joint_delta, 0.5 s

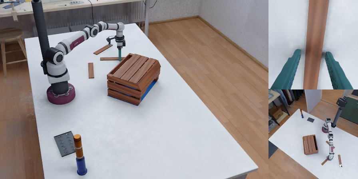R joints -32 76 36 -25 82 26, 479 300 15, -1 -2 -100, 29 96 -2, 48. Camera -82 -1475 1144, 28 74 -61, 94 -35 2

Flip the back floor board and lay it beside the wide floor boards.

R500503494500504498452
